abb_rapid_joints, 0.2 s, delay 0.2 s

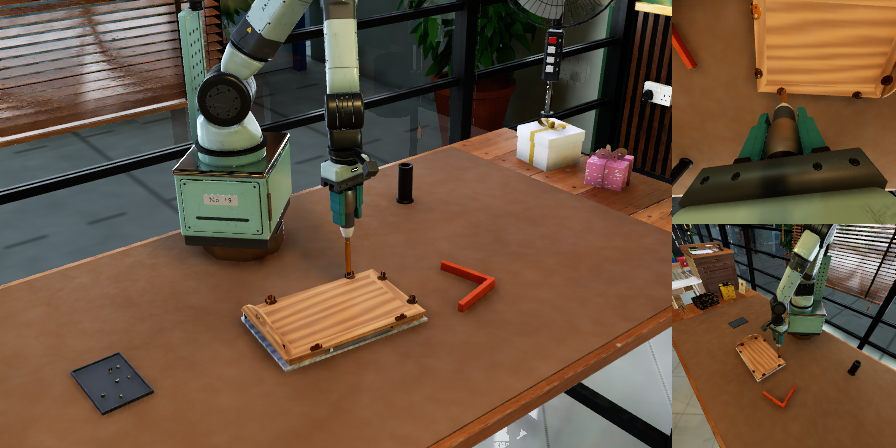R joints -8 31 -41 139 -128 -25 -40, 279 -178 175, 1 0 -100, -61 -79 0, 37. Camera 485 -1601 875, -14 88 -45, 99 15 -2
MoveAbsJ [-7.8,30.8,-41.3,139.0,-127.9,-25.4,-40.4], vmax, fine, tool0;
g_MoveTo 37.2;

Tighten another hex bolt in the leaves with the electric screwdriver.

MoveAbsJ [-8.6,31.1,-44.8,135.3,-132.1,-29.6,-37.6], vmax, fine, tool0;
g_MoveTo 0.1;
